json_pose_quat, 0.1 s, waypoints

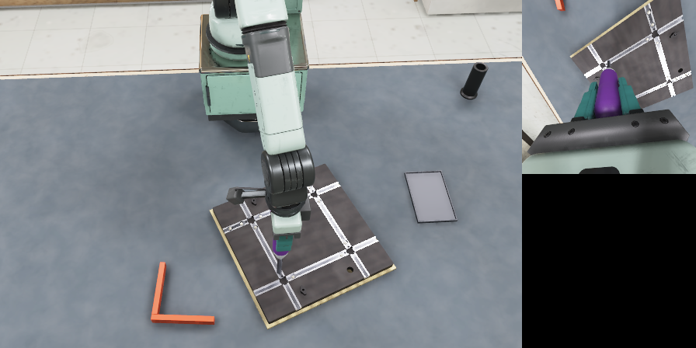R 515 36 184, 0 0 -100, -100 -4 0, 34. Camera 1001 -31 1071, -58 3 -81, 5 100 0
{"arm": {"position": [0.515, 0.036, 0.184], "rotation": [0.002, 0.721, -0.693, 0.000], "gripper": 0.034}}

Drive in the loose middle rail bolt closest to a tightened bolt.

{"arm": {"position": [0.515, 0.036, 0.179], "rotation": [-0.001, 0.720, -0.694, 0.000], "gripper": 0.025}}
